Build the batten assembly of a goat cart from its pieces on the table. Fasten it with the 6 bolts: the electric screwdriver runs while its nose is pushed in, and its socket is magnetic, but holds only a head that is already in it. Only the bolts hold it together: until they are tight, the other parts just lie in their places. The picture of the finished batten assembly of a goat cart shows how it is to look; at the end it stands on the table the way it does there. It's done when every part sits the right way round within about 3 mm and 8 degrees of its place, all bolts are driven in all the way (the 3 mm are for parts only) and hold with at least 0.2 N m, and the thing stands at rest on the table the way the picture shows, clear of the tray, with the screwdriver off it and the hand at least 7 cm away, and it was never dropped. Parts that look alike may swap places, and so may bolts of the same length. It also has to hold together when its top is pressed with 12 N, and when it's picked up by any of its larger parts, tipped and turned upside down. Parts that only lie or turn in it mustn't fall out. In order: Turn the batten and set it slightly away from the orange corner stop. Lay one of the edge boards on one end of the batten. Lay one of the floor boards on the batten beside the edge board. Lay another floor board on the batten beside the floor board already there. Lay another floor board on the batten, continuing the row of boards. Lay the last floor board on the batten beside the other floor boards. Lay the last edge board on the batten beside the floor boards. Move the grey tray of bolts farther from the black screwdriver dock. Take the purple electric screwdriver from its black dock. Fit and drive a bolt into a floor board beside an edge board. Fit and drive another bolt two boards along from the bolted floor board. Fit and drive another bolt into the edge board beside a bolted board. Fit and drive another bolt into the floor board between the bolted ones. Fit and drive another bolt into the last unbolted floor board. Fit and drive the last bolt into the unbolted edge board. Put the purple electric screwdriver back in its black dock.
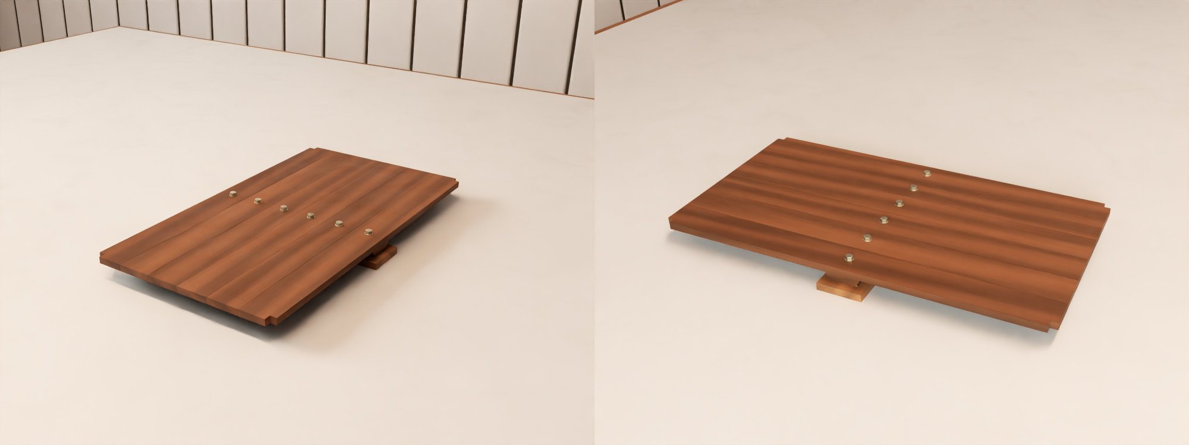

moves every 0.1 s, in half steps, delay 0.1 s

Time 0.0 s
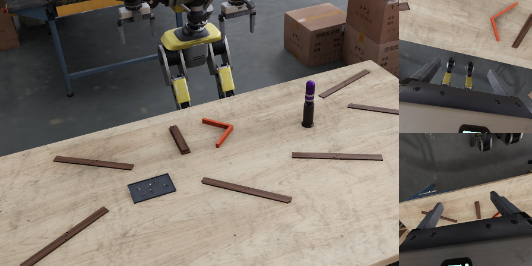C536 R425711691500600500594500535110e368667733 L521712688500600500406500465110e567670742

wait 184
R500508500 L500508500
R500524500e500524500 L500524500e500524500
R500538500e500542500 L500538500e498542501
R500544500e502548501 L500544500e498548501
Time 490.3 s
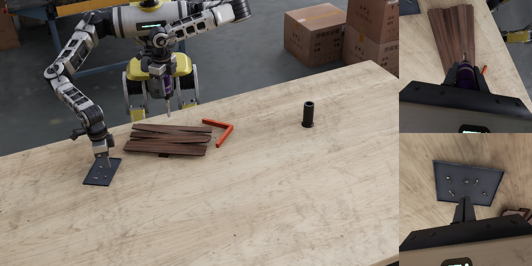C536 R399778587505600496480504598002e352721647 L452739636500600500549500587033e519673659

R541490559460458521500
R549498568453450525500
R557498574450444528500
R562496577450442528500
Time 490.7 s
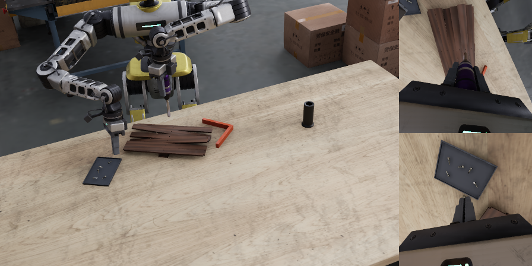C536 R408776601494593464447527580002e346721650 L452739636500600500549500587033e519673659

R566496578448442529500
R570494576448442529500
R573492578447442527500e559516480
R571490578445442527500
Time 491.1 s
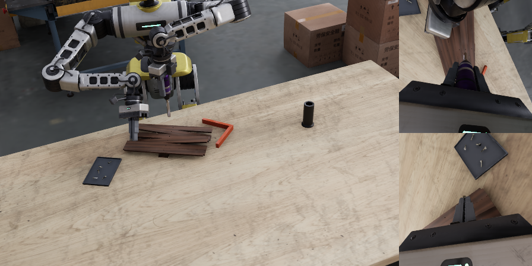C536 R423775618500570429413535535002e355725647 L452739636500600500549500587033e519673659

R569488579445444527500
R570490583447444527500
R572490582449444526500e581532499
R568492562455452525500e551544511
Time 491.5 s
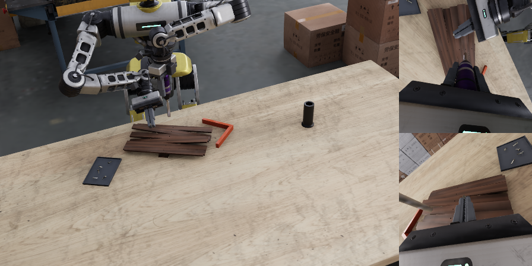C536 R439773636524539411403518482002e373730644 L452739636500600500549500587033e519673660

R560494538463462518500e521542517
R543496505480478510500e495526514
R523500479493492504500e482516511
R510500477e479510508
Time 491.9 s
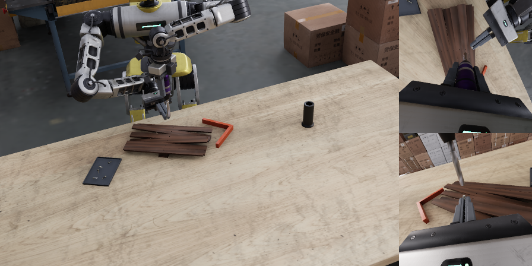C536 R450771642541523412409500458002e374737647 L452739636500600500549500587033e519673660

R505500486
R500500494
hold
hold
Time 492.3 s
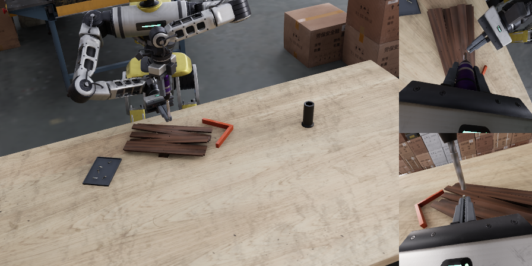C536 R451771639541523412409500457002e372737648 L452739636500600500549500587033e519673659

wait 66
R503498495
R506496490
R506494490
R504494491
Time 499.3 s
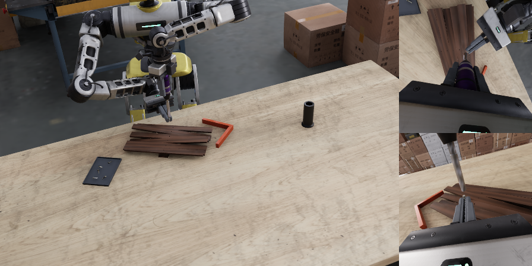C536 R452771638541523412409500458002e372737647 L452739636500600500549500587033e519673659

R502494491
R500494494
R499494498
R500494500
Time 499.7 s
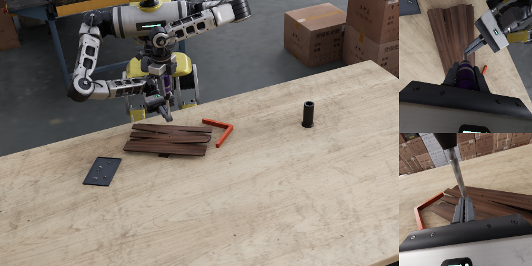C536 R452770636541523412409500458002e372735647 L452739636500600500549500587033e519673659

R500494500
R500494500
R499496498
hold
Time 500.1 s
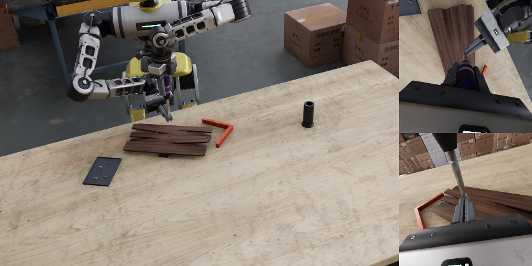C536 R452769636541523412409500458002e372735647 L452739636500600500549500587033e519673660

R502498499
hold
R501498502
R499498502
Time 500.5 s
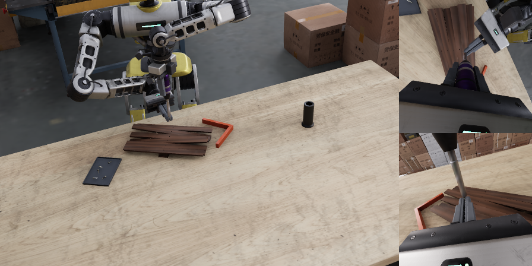C536 R452769636541523412409500458002e372735647 L452739636500600500549500587033e519673660

hold
R498498501
R498498499
hold
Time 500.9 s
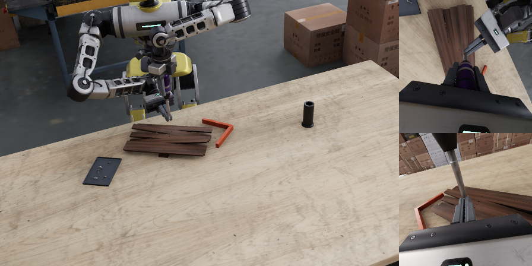C536 R452769636541523412410500457002e372735647 L452739636500600500549500587033e519673660

R499496498
R501496498
R504496499
hold
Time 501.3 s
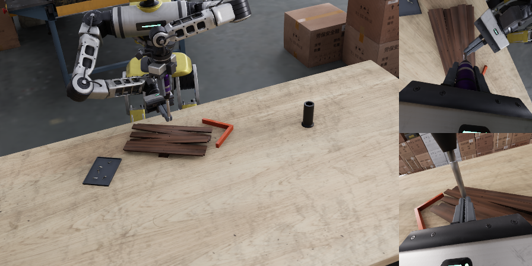C536 R452769636541523412409500458002e372735647 L452739636500600500549500587033e519673660

R501498504
R499498504
R499498502
hold
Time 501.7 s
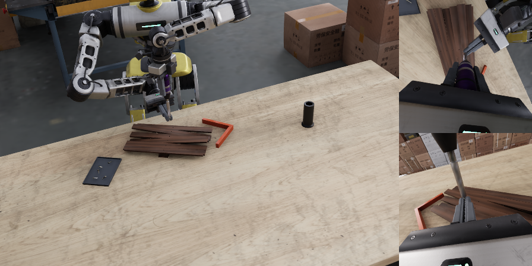C536 R452769636541523412409500458002e372735647 L452739636500600500549499587033e519673660

R499498498
hold
R500498500
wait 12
L500502500500498500500
L500502500500490500500
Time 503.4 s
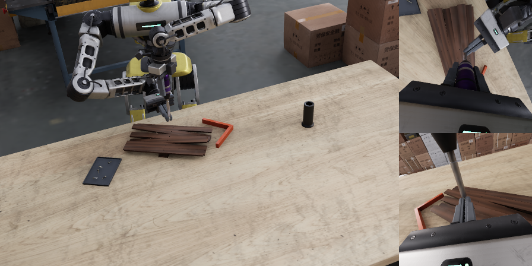C536 R452769636541523412409500458002e372735647 L452739636500600500549500587033e519673660

L500500500498482501500e499490504
L500500500498476501500
L500500500500472500500
L500500500500470500500
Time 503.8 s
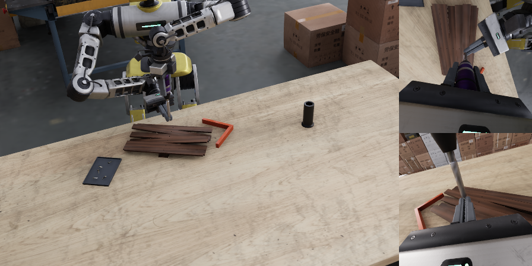C536 R452769636541523412409500458002e372735647 L452739636500600500533500594033e519672660

L500500500500472500500
L501500502500476500500
L501500502500480500500
L501500502500488500500
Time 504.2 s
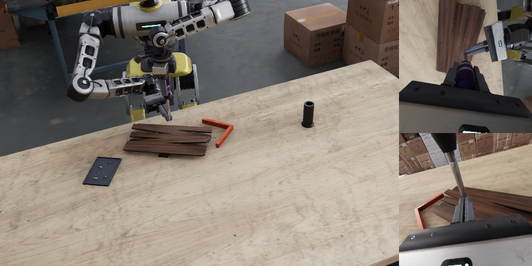C536 R452769636541523412409500457002e372735647 L452739636500600500515500599033e519671661

hold
L500500500
hold
hold
hold
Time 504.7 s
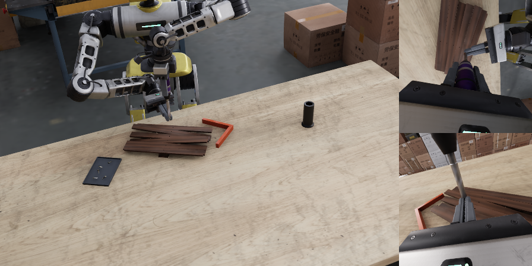C536 R452768636541523412409500458002e372735647 L452739636500600500513500599033e519671660

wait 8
R500500500500500500520
hold
hold
hold
R500502500502500501500 L500502500
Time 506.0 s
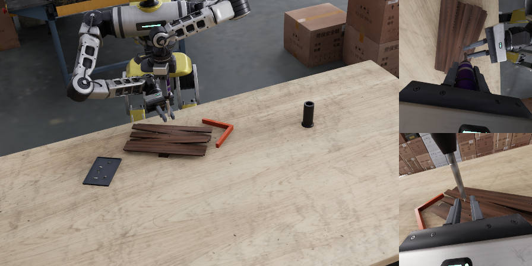C536 R452769636541523412409500458022e372735647 L452739636500600500513500599033e519671660

R500512500509500504500 L500518500e498502499
R500522500519500509500 L499534498
R500534500531500515500 L499542498
R500538500538500517500 L500544500
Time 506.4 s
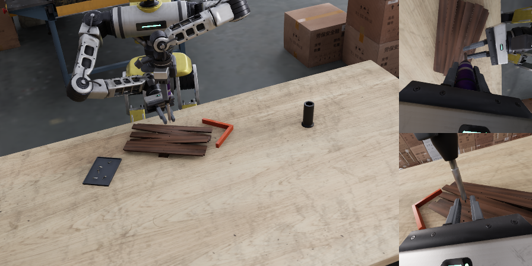C536 R452773636539538416409500458022e370735646 L452746636500600500513500599033e518673659

R500534500531500515500 L502532501
R500524500522500511500 L502518499
R500516500514500507500 L500510500
R500510500 L498506501
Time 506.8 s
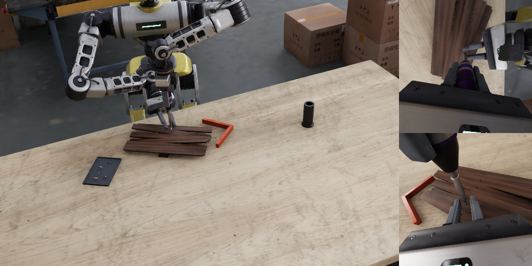C536 R452779636535555425409500458022e370733646 L452751636500600500513500599033e518676658

R500508500 L498502501
R500508500
R500508500
R500506500
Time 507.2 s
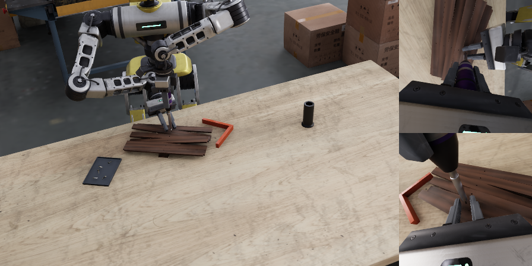C536 R452781636535556425409500458022e370734646 L452752636500600500513500599033e518676658

R501506502
R501506502
R500504500
R500504500
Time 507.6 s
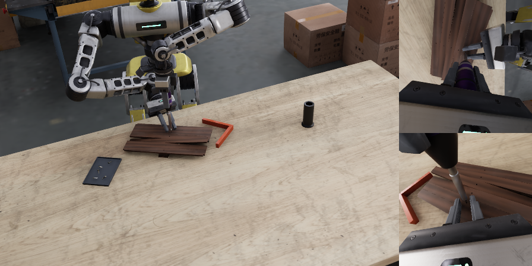C536 R452781636536555425409500458022e370734646 L452752636500600500513500599033e518676658

hold
hold
hold
hold
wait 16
